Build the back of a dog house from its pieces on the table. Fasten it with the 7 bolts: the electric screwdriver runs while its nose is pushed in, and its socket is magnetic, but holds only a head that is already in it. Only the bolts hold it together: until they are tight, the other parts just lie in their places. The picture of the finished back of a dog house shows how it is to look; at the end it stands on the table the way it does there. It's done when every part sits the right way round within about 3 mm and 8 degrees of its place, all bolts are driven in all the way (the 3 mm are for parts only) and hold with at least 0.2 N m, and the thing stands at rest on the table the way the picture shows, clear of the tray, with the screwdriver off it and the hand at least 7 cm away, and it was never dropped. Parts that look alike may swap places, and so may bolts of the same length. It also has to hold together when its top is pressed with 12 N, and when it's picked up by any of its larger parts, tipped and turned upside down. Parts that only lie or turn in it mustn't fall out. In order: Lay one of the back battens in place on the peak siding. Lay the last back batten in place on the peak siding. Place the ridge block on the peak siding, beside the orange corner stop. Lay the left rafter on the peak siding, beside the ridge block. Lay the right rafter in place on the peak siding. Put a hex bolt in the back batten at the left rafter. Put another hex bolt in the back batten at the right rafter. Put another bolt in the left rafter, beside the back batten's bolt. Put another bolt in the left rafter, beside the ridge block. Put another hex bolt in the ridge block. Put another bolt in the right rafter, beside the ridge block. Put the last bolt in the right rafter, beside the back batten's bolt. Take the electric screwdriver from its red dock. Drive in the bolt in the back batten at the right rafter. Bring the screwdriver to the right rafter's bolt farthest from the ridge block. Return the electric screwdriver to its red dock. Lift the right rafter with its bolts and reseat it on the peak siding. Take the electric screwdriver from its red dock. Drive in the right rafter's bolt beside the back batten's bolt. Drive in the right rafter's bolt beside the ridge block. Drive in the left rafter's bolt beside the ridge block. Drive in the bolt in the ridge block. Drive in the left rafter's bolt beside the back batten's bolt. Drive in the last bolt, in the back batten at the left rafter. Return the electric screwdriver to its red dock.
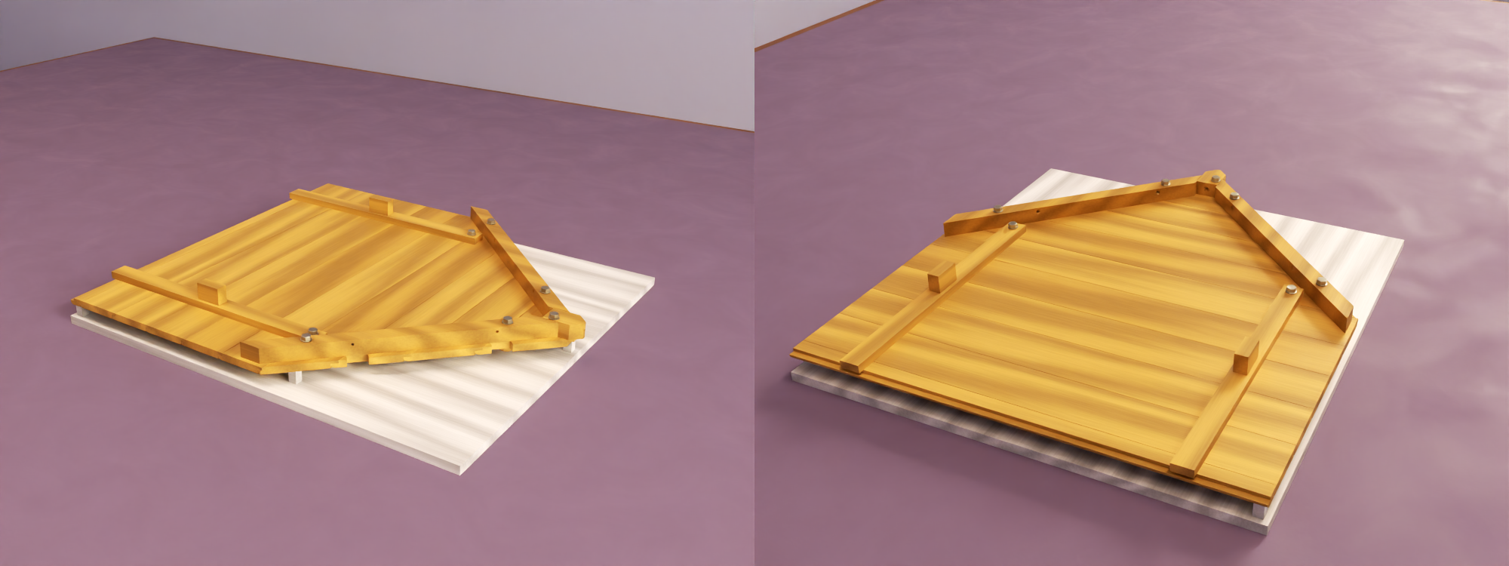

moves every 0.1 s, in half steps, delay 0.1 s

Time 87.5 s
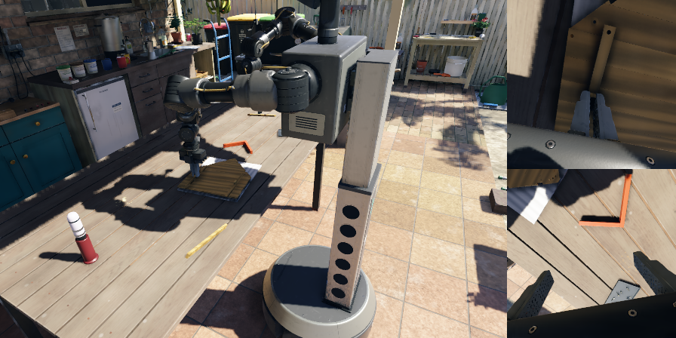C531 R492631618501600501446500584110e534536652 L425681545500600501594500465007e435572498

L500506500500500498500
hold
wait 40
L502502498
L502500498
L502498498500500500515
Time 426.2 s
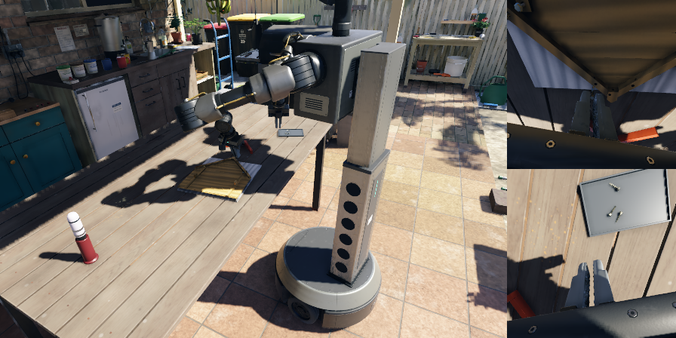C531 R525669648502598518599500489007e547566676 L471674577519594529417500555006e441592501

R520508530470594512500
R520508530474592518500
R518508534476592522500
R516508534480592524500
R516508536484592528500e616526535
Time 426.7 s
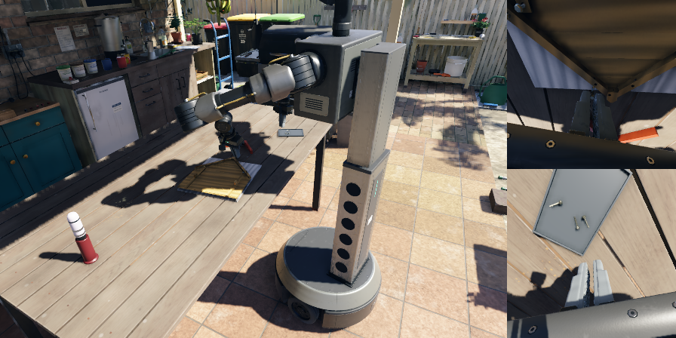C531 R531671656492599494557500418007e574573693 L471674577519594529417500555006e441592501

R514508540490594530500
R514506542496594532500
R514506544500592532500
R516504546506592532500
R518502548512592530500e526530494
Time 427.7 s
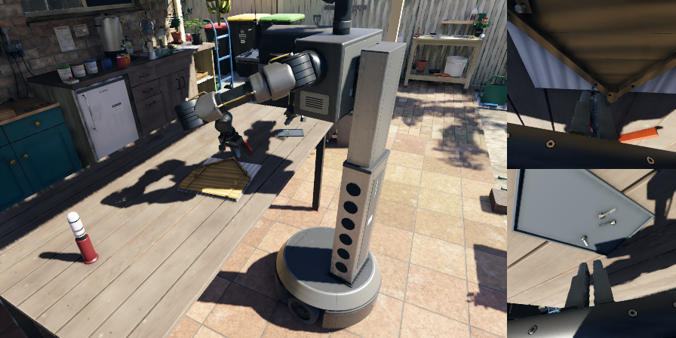C531 R539678677464583544421499438007e600591696 L471674577519594529417500555006e441591501

R504522500502502500500
hold
hold
hold
hold
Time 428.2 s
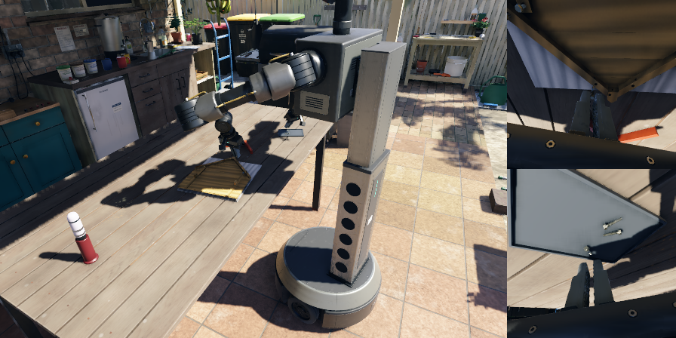C531 R539682677465582546420500440007e601596694 L471674577519594529417500555006e441591501

hold
hold
hold
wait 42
L500502500
L498506502
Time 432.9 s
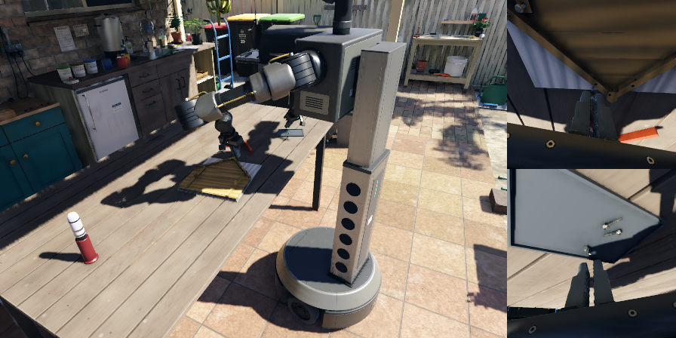C531 R539682677465582546420500440007e601595694 L471674577519594529417500555006e441591501

L496510504
L498508502
L500506500
L500504500
L500506502
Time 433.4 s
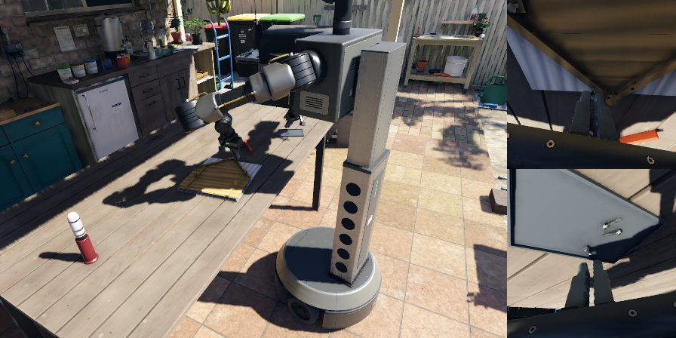C531 R539682677465582546420500440007e601596694 L470676577519594529417500555006e441592501

L500508502
L500508500
L498508500
L498508500
L500508498
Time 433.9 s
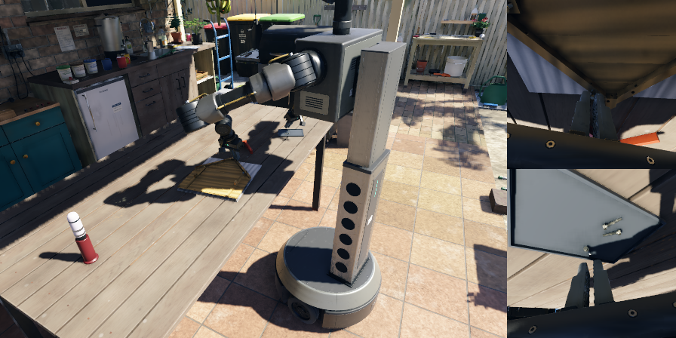C531 R539682677465582546420500440007e601596694 L470678578519594529417500555006e442593502

hold
hold
hold
hold
L500502500
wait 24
R500504500 L500502500500508500500
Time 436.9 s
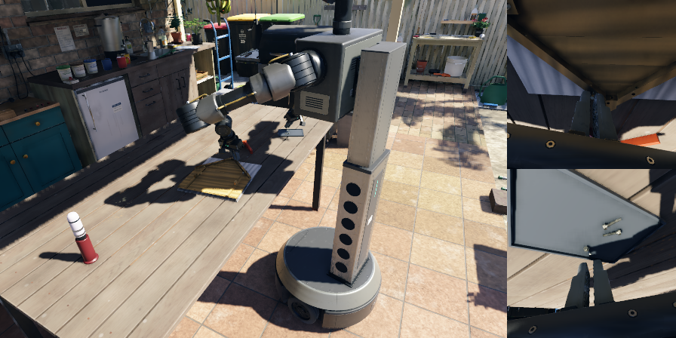C531 R539682677465582546420500440007e601596694 L470679578519594529417500555006e442594501

R500510498e506512496 L500502500500518500500
R500514498 L500502500500528500500
R500516498e512518494 L500502500500534500500
R500514500 L500502500500538502500
R500510500500500500493 L500502500500538502500
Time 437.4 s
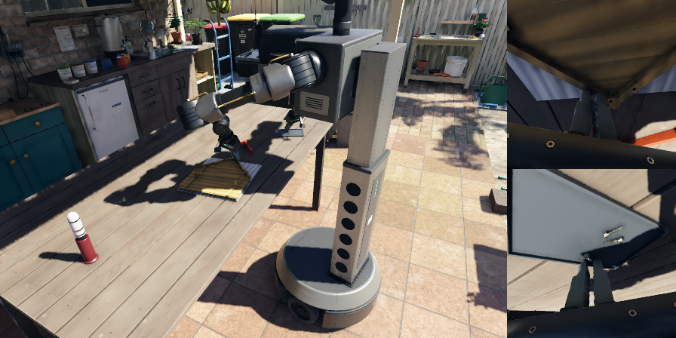C531 R539685677465582546420500440007e602598693 L470679577526594524430501572006e441593504

R500506500 L500502498500540500500
L500502498500538500500
L500502498500528502500
L500502500500514502514
L500502500500504500507
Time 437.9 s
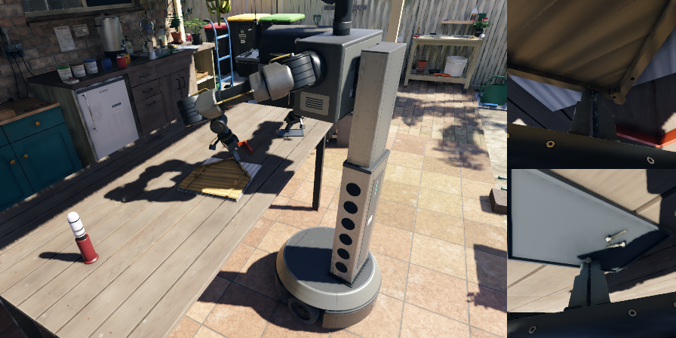C531 R540686677465582546420500440002e603599693 L471679577531594515455500589006e441591510

hold
L500500500
hold
hold
hold
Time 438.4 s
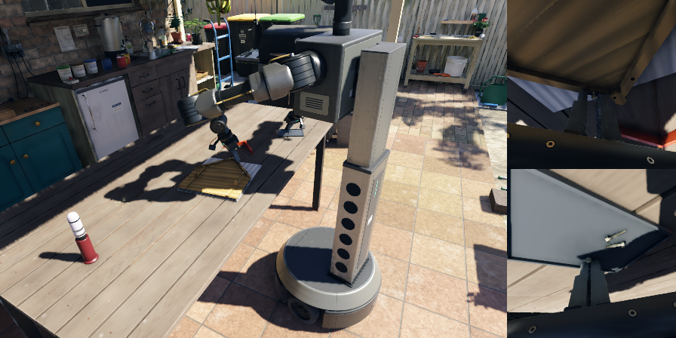C531 R539686677465582546420500440002e603599693 L471679577531594515455500589013e441591511

hold
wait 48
R498494500
R498476500
R496460496498490498500
R496450488496472496500
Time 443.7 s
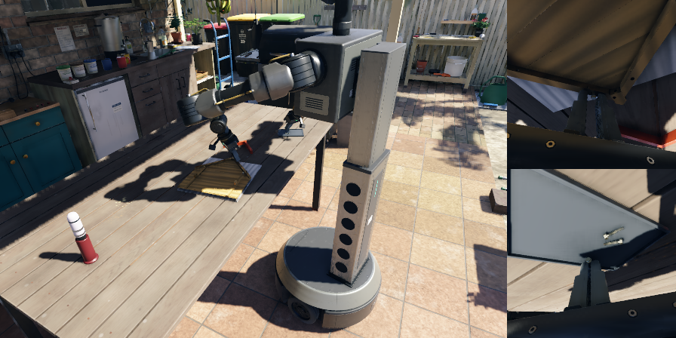C531 R539684677465582546420500440002e603599693 L471679577531594515455501589013e441591511

R494454476492450490500
R490470466488428486500
R486482460488414482500
R486484458490406480500e512456512
R488484458494404478500
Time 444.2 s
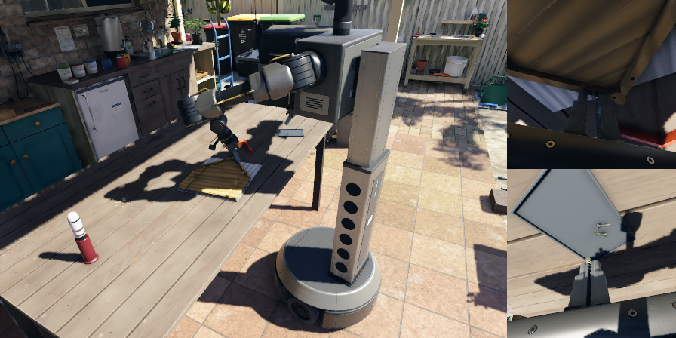C531 R537674670458588520458501409002e611589697 L471679577531594515455500589013e441591511

R490482460498404478500
R492484460502402476500e434462505
R494482464506404476500
R494480466510404478500
R496480468514404480500
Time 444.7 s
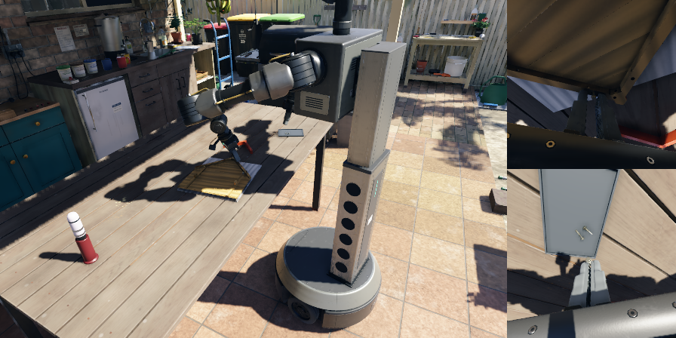C531 R535670660474596488543500410002e600579699 L471679577531594515455501589013e441591511

R498484470518404482500e400464479
R494486474520404486500
R492488476522406490500
R492488476524406494500
R490488476524406500500e422474465
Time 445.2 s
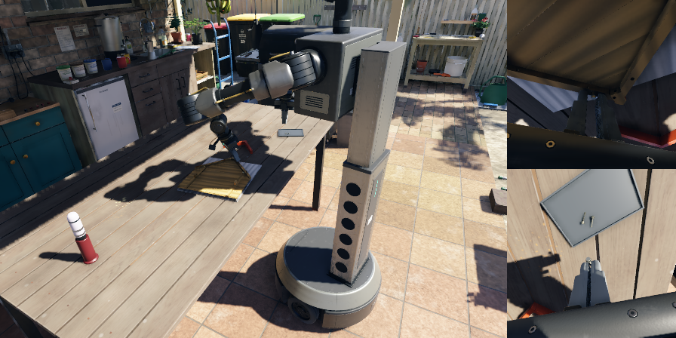C531 R534666653498600492597500474002e576571694 L471679577531594515455501589013e441590511

R488490474524404504500
R486492474522404506500
R482492474520406510500
R482494474518406514500
R480496472516406518500
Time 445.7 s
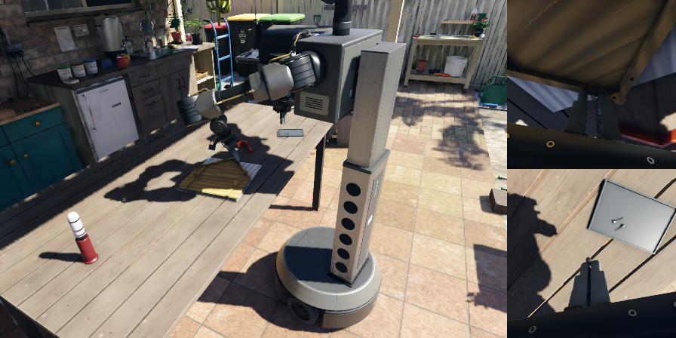C531 R530663646493599511582500557002e560566686 L471679577531594515455500589013e441591511

R480496470514406520500e512510506
R480496466510406522500
R482494464504406522500
R486494464500408522500
R486492464496410524500
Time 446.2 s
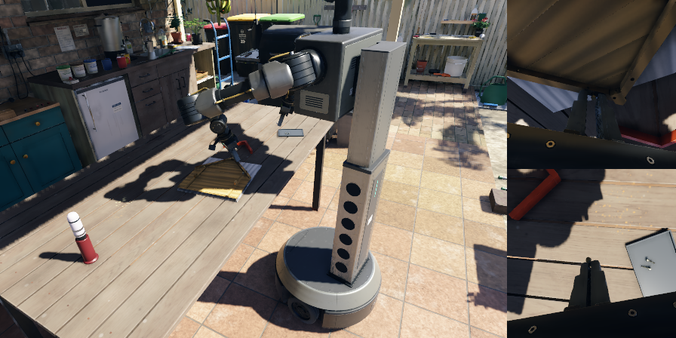C531 R525662637468595504510499599002e565571689 L471679577531594515455501589013e441590511

R488492460492410522500
R488490458488410522500e574522525
R488494462488418518500
R488500468488434514500
R486512474490458508500
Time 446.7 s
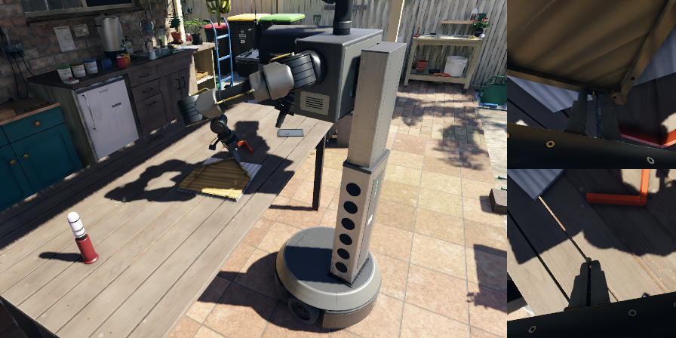C531 R522661628461587469436499577002e584578696 L471679577531594515455500589013e441591511

R486520480494480504500 L500498500
R492516488 L500482502
R496506496 L504466506502500498500
L524456520504494494500e494480502
L546454536506488488500
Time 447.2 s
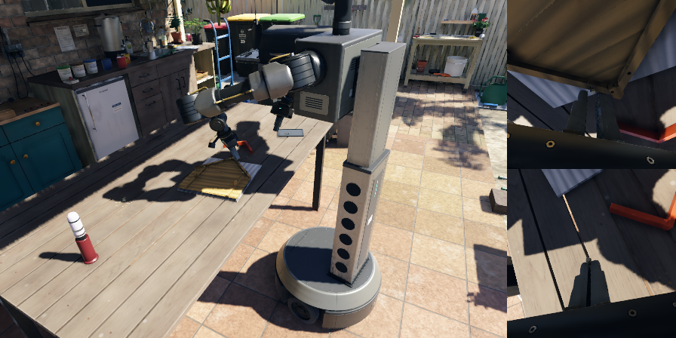C531 R519664623466584457422500563002e583581694 L471676578532594516455500589013e440589510

L564456553510482482500
L575464563514480478500
L579466569516478478500
L577464571516478478500
L575462571516478478500
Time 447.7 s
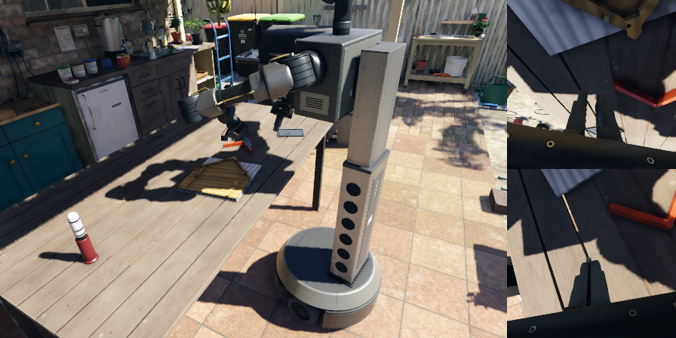C531 R519664623465584457422500563002e583581694 L487665591541586530442500581013e441591513

L573464573518478478500e516532520
L571464571518478480500
L569464567518478482500
L567476561516480486500
L562492555514486490500
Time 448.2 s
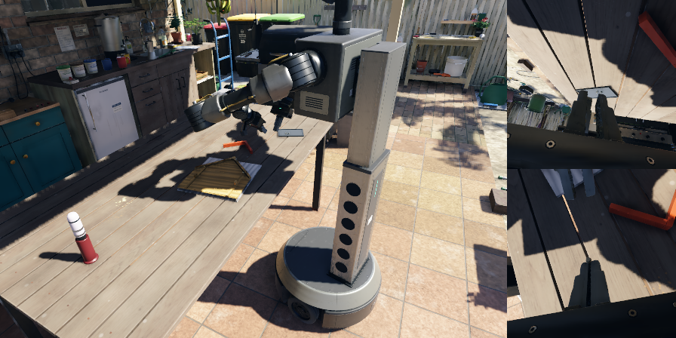C531 R519664623465584457422500563002e583581694 L506656610548572551427500568013e446600519

L548508542510492494500
L530516528
L514512512
hold
L500500500
